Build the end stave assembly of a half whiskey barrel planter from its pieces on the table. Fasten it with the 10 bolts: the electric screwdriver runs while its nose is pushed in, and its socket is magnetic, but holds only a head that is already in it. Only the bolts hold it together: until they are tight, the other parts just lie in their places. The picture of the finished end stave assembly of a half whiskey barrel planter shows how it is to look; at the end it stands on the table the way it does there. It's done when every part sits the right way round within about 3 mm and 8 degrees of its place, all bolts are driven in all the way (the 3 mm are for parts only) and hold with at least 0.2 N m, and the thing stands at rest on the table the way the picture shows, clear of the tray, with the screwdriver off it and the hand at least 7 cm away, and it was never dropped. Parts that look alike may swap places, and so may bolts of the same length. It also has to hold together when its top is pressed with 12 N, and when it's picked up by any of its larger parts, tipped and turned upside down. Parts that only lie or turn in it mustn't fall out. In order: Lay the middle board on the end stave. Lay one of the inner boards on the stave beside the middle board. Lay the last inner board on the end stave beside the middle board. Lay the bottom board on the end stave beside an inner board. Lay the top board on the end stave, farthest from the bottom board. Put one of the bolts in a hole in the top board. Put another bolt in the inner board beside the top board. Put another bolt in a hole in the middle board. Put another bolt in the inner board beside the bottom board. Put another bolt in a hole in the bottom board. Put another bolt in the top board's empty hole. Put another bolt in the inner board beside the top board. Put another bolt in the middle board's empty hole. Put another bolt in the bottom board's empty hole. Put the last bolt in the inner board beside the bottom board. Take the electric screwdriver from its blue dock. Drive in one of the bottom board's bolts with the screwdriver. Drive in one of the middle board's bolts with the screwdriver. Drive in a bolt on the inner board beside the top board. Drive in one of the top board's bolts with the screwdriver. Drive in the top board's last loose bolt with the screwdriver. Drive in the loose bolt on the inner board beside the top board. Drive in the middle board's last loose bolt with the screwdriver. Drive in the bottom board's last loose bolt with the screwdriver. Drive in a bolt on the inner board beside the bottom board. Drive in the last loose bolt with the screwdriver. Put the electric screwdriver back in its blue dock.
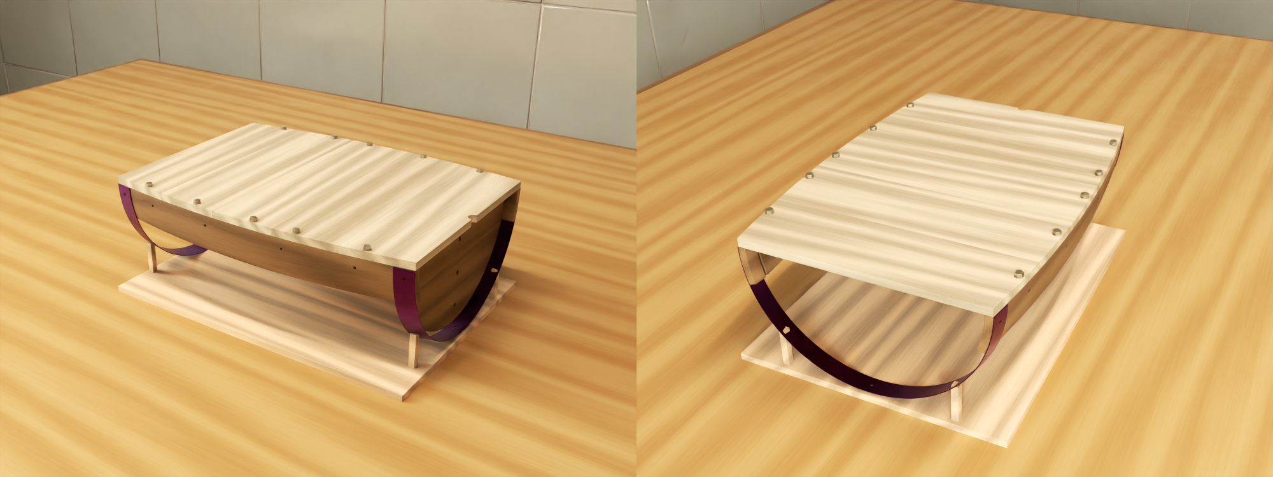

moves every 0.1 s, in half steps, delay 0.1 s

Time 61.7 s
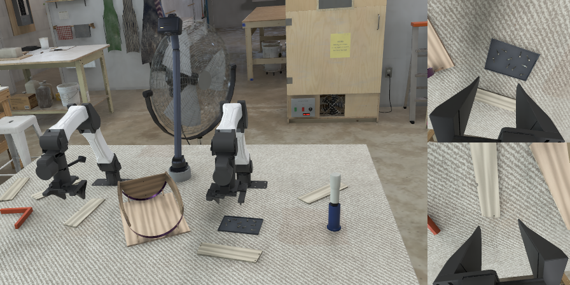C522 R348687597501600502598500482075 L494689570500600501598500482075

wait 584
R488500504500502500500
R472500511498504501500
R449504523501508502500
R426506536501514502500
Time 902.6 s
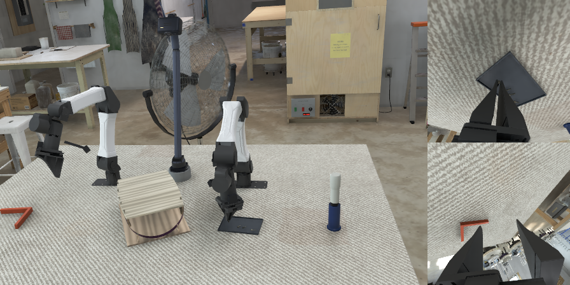C522 R330670609477585453541465416069 L493709575511598481588499547006

L524516498498430501500
L515522499498456501500
L507524501
L504520503
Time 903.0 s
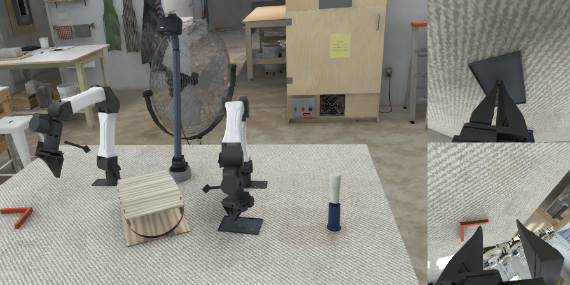C522 R330670609477585453541465416069 L496711574516598485565501576006

L504514503
L501504502
L500500500500500500514
L502500499500500500508
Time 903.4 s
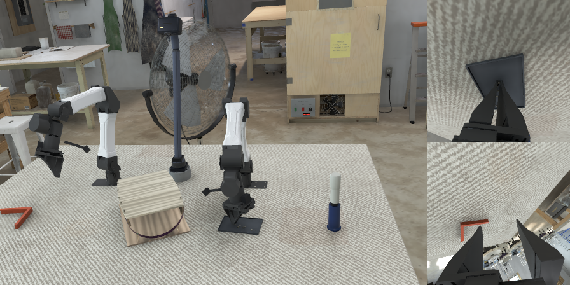C522 R330670609477585454541465416069 L496712575516598485564501577006

hold
hold
L500498500
L504484498499500498500
L506472499501506497500
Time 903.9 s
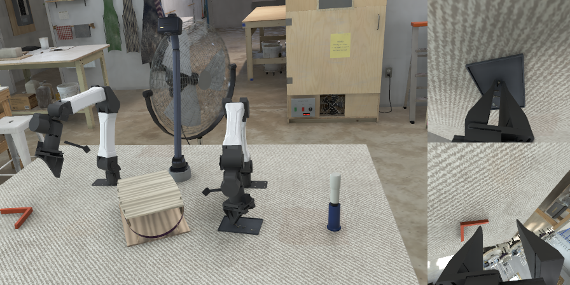C522 R330670609477585453541465416069 L496712575516598485564501577014

L504476512504534491500
L504488528510566485500
L508496532514594479500
L511502533516608475500
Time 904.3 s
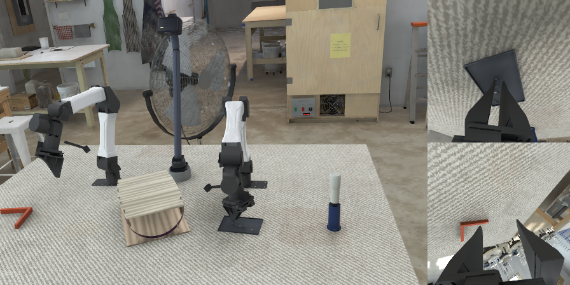C522 R330670609477585453541465416069 L497710577518597485580494560014

L515502528518612474500
L520502524520614473500
L520498516521614471500
L518496508521612471500
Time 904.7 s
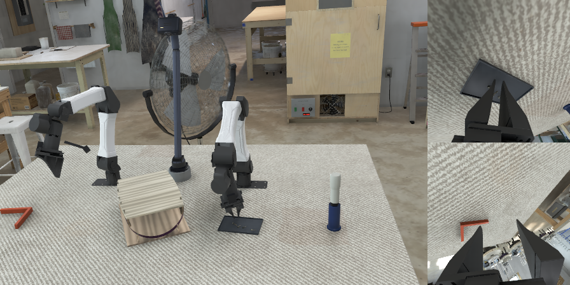C522 R330670609477585454541465416069 L500710582522596482597477496014

L516494500522612470500
L513494495522612470500
L509492491524612469500
L503488485523610467500
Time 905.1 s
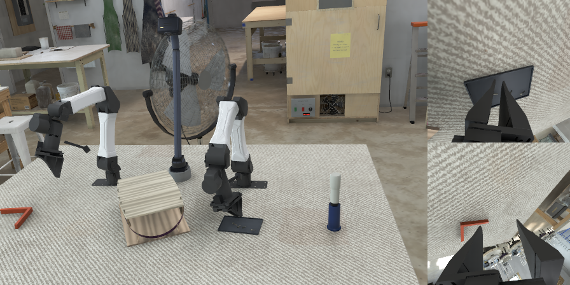C522 R330670609477585454541465416069 L502709582526594479567467434014

L498488479525610466500
L492490477525610466500
L483492477527610465500
L477492478526608463500
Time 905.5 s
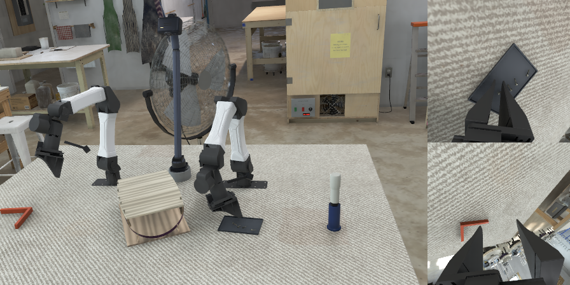C522 R330670609477585453541465416069 L502708579529592475506472404014

L470494478526604463500
L467496481525594466500
L473504487518570474500
L483512493511544483500
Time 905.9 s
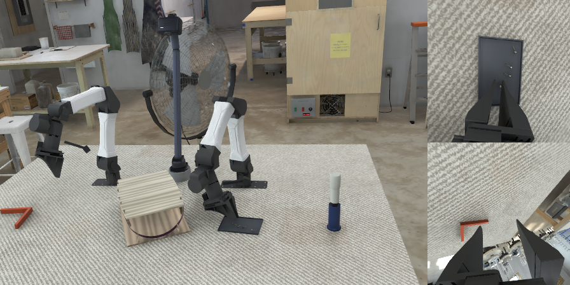C522 R330670609477585453541465416069 L497707576532590471446492416014

hold
L497506499503508496500
L500504500
hold
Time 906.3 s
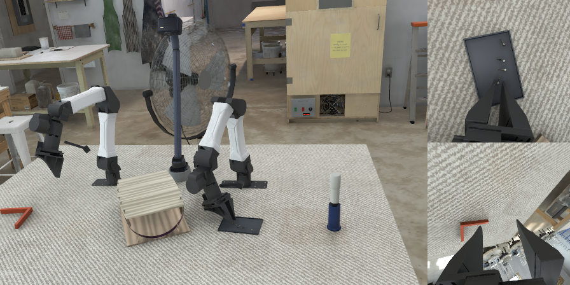C522 R330670609477585453541465416069 L495708575532590470436497423014

hold
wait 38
L502504499500504500500
L504506500500506500500
L503510501
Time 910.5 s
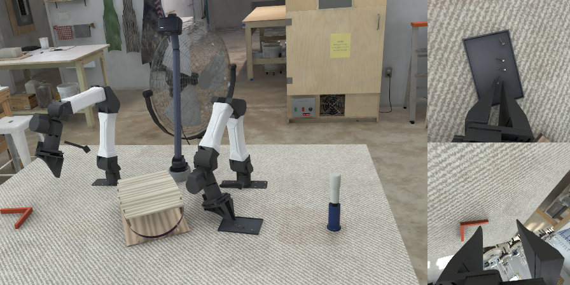C522 R330670609477585454541465416069 L496709575532590469434498425014

L504514503503502501500
L501514502
L502514504503500501500
L501508502
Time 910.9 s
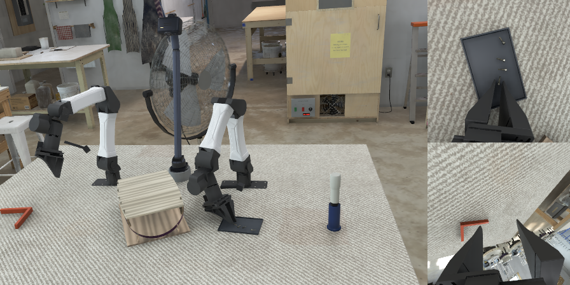C522 R330670609477585454541465416069 L496711575531590469434498425014

L498502501
L500502500500500500497
hold
L500502500500500500497
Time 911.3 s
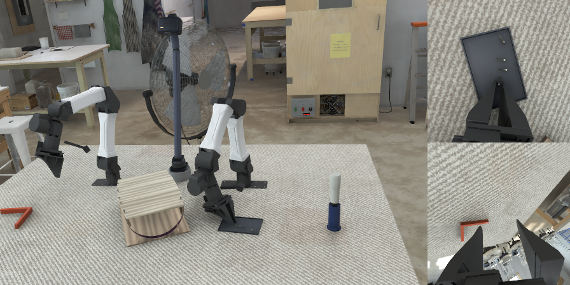C522 R330670609477585454541465416069 L496711575531590469434498425011

L498502501502500499497
hold
L503502501500500500497
hold
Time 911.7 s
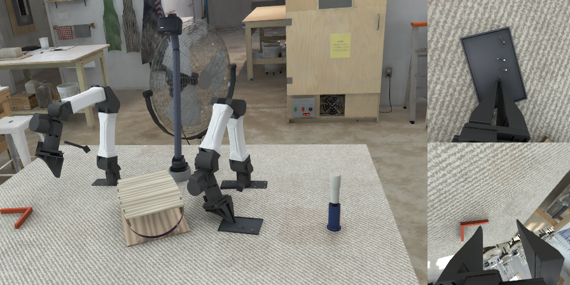C522 R330670609477585454541465416069 L496711575531590470434498425006

hold
L499502503502500499506
hold
hold
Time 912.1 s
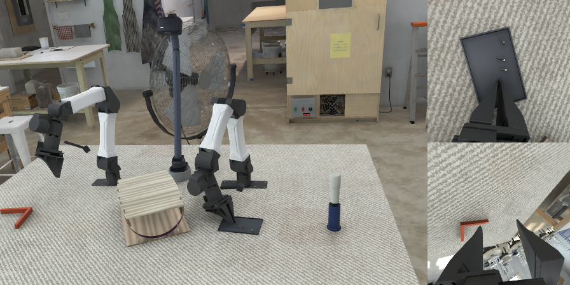C522 R330670609477585454541465416069 L496711575531590470434498425006

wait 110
L500492500501500502500
L498476501499498503500
L483462502494492515500
L462452502486478533500
L436446500479462554500
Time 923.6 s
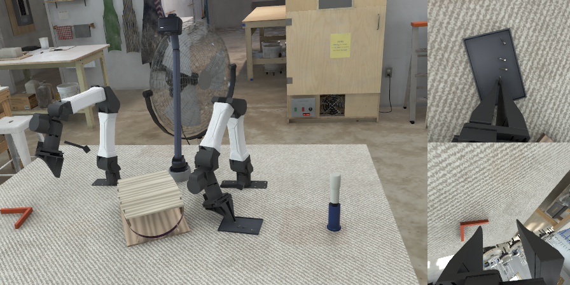C522 R330670609477585454541465416069 L494707576529591469436494423006

L417442502476450572500
L405434506478442585500
L398428514485440590500
L392420522493442592500
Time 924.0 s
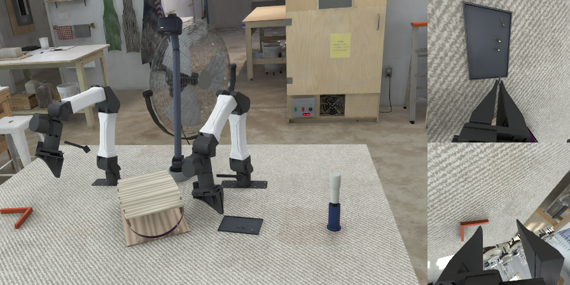C522 R330670609477585454541465416069 L481697576500592461470463412006

L388414533502446592500
L390416544510452590500
L393428554518456588500
L402438558524464582500
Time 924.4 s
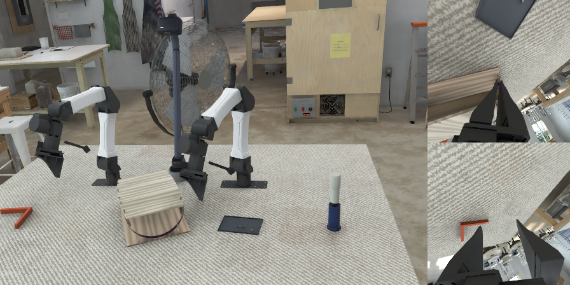C522 R330670609477585454541465416069 L462684582465583457521463410006

L411444555527472574500
L432454546523480560500
L451472536518486542500
L470490525513492527500
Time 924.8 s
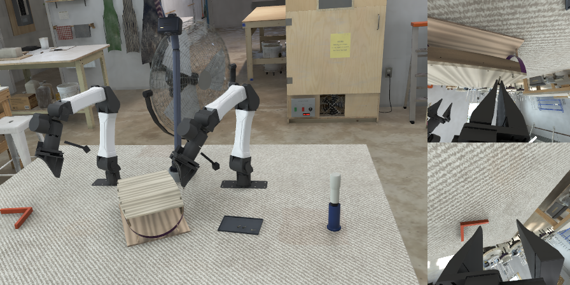C522 R330670609477585454541465416069 L448675591439569461546490412006

L483506514509496516500
L490518507
L494522506
L496520502
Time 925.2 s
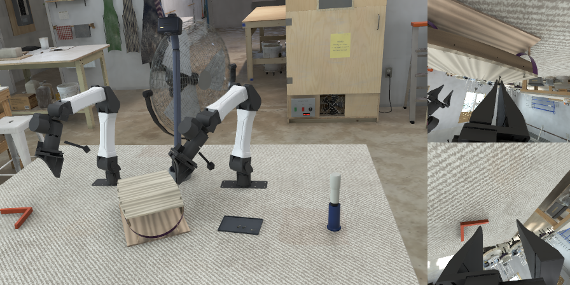C522 R330670609477585454541465416069 L446677593435566462549499413006

hold
hold
hold
hold
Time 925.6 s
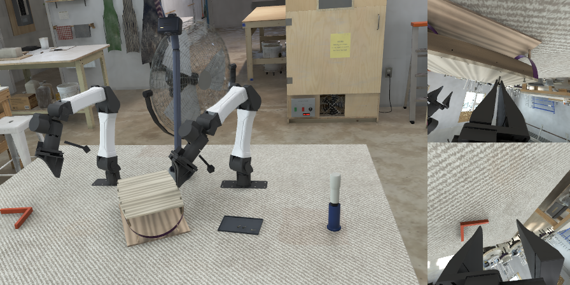C522 R330670609477586454541465416069 L446678593435565462550499413006

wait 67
L499504503503500501500
L501510502508498502500
L503516501511498503500
L504518500
L504516500
L504516503504498498500
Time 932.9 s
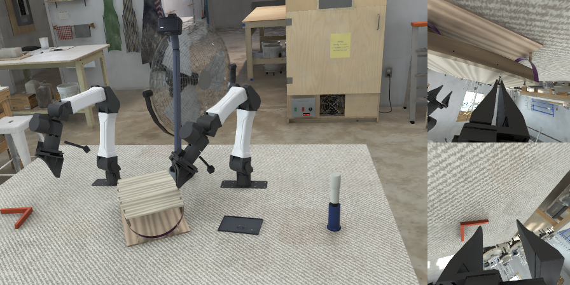C522 R330670609477586454541465416069 L446680593434566464550503414006

L502516504
L498508501
L497506499501500497500
L495504498
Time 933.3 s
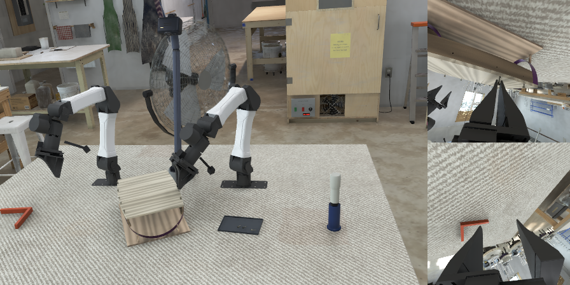C522 R330670609477586454541465416069 L446681593434566464551503414006

hold
L495504498
L502508504503500496500
L514518513506500494500
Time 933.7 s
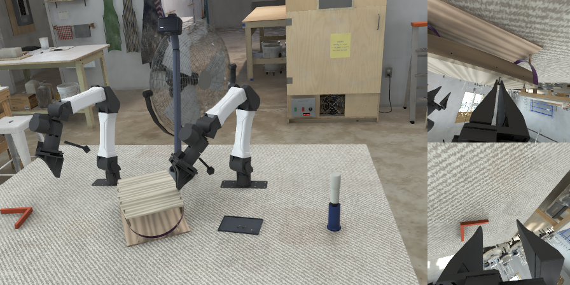C522 R330670609477586454541465416069 L445682593435567464551503414006

L521524518510500493500
L520524521
L520526521
L520526521510500490500
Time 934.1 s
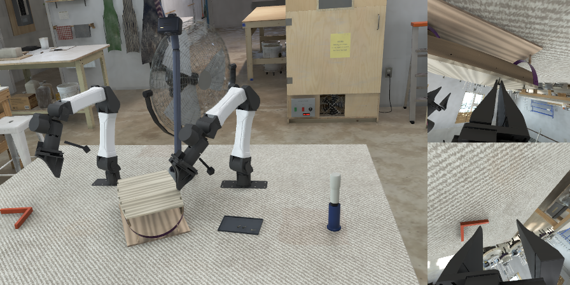C522 R330670609477586454541465416069 L446682593435567464551503414006

hold
hold
hold
hold
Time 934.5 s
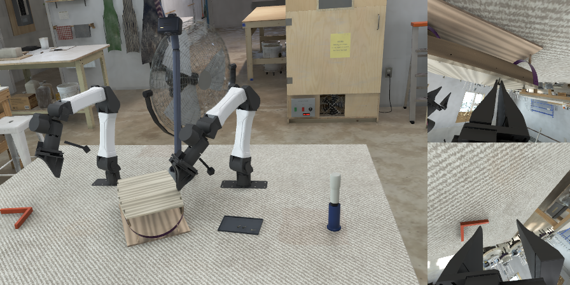C522 R330670609477586454541465416069 L446682593435566464550502414006

hold
hold
hold
hold
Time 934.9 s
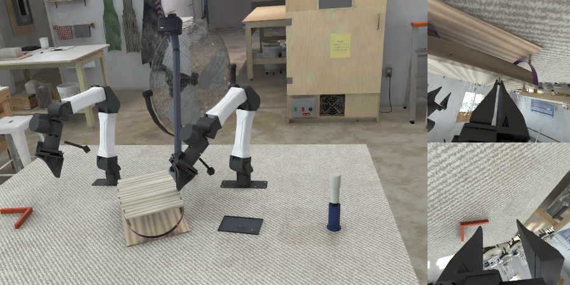C522 R330670609477586454541465416069 L446682593435566464550502414006

hold
hold
hold
hold
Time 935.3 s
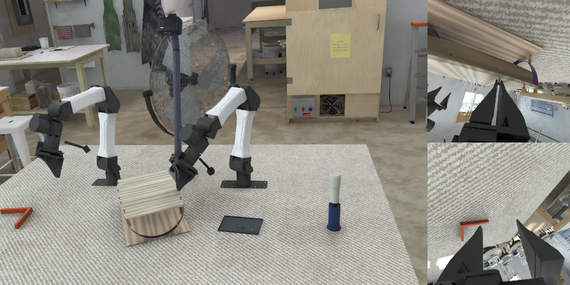C522 R330670609477586454541465416069 L446682593435566464550502414006

hold
hold
hold
hold
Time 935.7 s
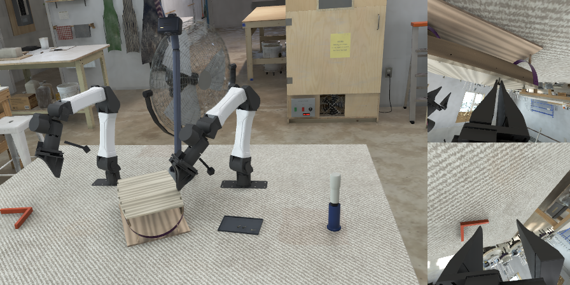C522 R330670609477586454541465416069 L446682593435566464550502414006

hold
hold
hold
hold
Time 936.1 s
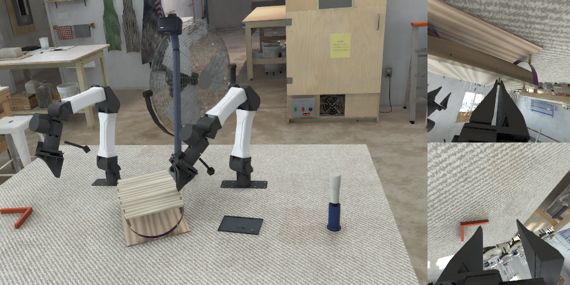C522 R330670609477586454541465416069 L446682593435566464550502414006

hold
hold
hold
hold
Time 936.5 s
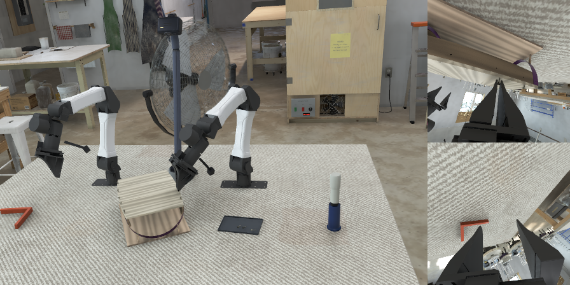C522 R330670609477586454541465416069 L446682593435566464550502414006

hold
hold
hold
hold
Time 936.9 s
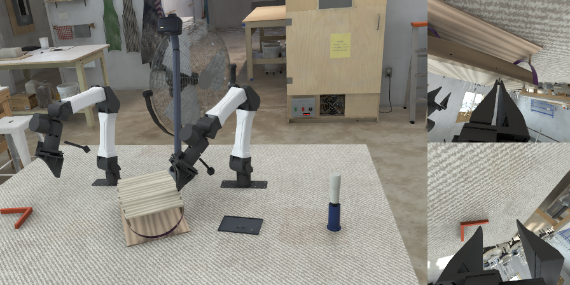C522 R330670609477586454541465416069 L446682593435566464550502414006

hold
hold
hold
hold
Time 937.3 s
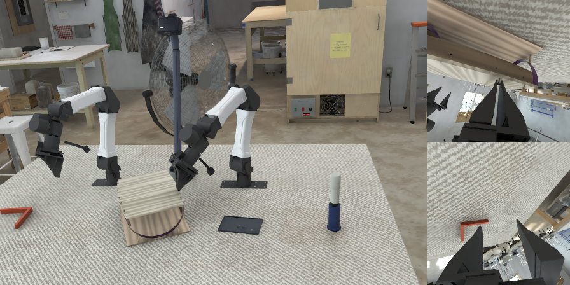C522 R330670609477586454541465416069 L446682593435566464550502414006

L519524519510500490514
L511512512506500494508
L498498505500502500500
L497494499
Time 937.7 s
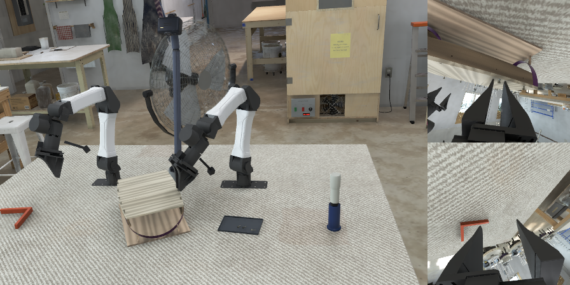C522 R330670609477586454541465416069 L446682593435567464550503414014

L497494499498500501500
hold
hold
hold
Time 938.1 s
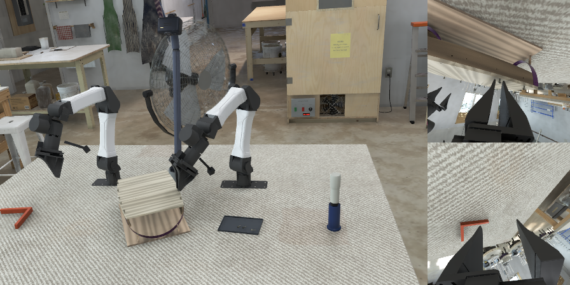C522 R330670609477586454541465416069 L446682593435567464550502413014

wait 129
L500494500
L505488502
L509480504
L512472505
L518474495501498497500
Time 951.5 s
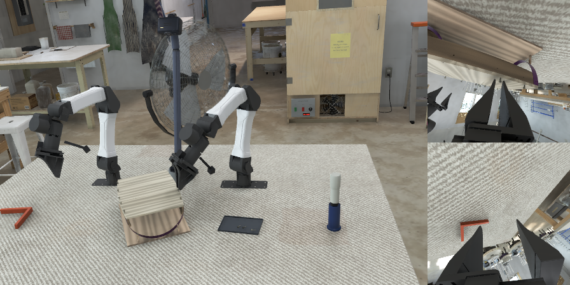C522 R330670609477586454541465416069 L447680594435567464550502413014

L532492476505490488500
L553514455513482477500
L572538436519474467500
L589552425524470460500
